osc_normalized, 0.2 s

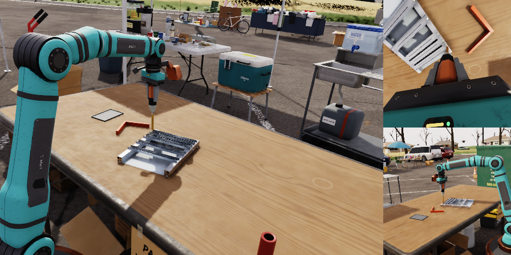R 735 183 198, 1 -1 -100, 4 100 -1, 34. Base. Camera -182 -840 659, 70 59 -40, 67 -74 8

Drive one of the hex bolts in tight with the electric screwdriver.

[-0.004, 0.004, -0.021, 0.000, 0.000, 0.000, 0.57, 0.000, 0.000, 0.000]
